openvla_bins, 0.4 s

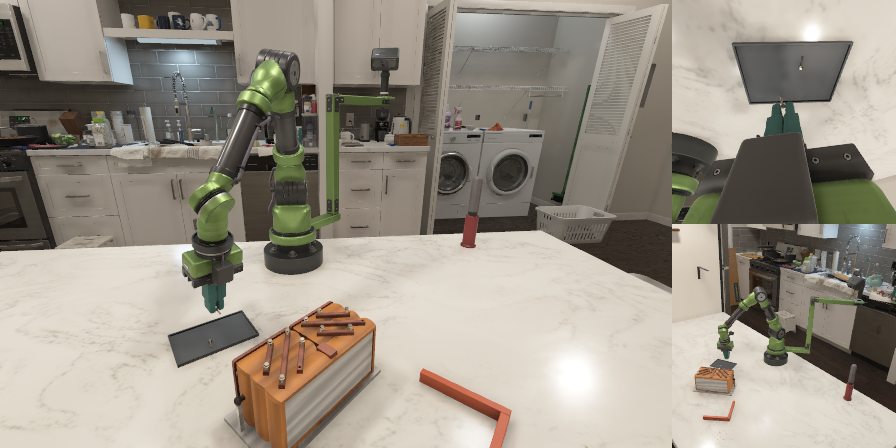R -240 155 641, -16 87 46, -70 23 -67, 6. Camera 417, 0 -94 -33

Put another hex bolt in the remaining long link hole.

174 92 91 160 70 153 0
